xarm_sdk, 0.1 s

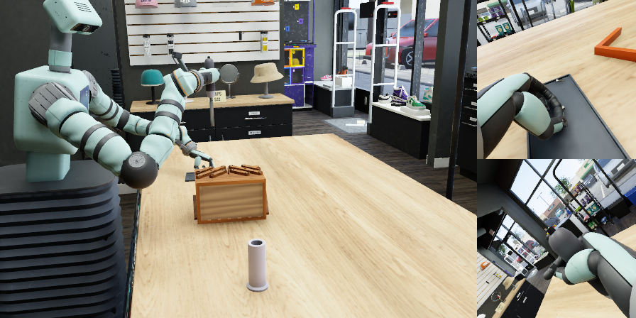R 506 -39 422, 2 100 5, 100 -2 -2, 0, tips 11 47 97, 18 24 96, 5 35 64. L 502 192 3, -2 -50 -87, -100 3 0, 0, tips 15 -34 90, 16 -44 92, 5 -36 58. Base. Camera 354 -1507 543, 16 95 -27, 99 -17 -3
right.set_servo_cartesian([506.0, -39.0, 421.9, -18.0, -86.9, -73.3])
right.set_gripper_position(0)
right.move_thumb(11.2, 47.4, 97.2)
right.move_index(17.7, 24.4, 95.5)
right.move_middle(4.9, 35.5, 63.8)
left.set_servo_cartesian([502.4, 192.3, 2.9, 179.8, -29.9, -91.6])
left.set_gripper_position(0)
left.move_thumb(14.6, -33.9, 90.2)
left.move_index(15.7, -44.4, 92.0)
left.move_middle(5.5, -36.2, 58.2)
base.move(0.0, 0.0, 0.0)

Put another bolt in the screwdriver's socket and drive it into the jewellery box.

right.set_servo_cartesian([505.9, -38.9, 422.1, -19.1, -87.1, -72.2])
right.move_thumb(17.3, 57.6, 92.0)
right.move_index(18.9, 18.2, 91.0)
right.move_middle(5.1, 35.2, 60.7)
left.set_servo_cartesian([502.4, 192.7, 1.9, 179.8, -29.9, -91.5])
left.move_thumb(14.2, -36.4, 88.7)
left.move_index(16.3, -42.9, 91.6)
left.move_middle(5.4, -36.3, 58.2)
base.move(0.1, -0.1, 0.0)
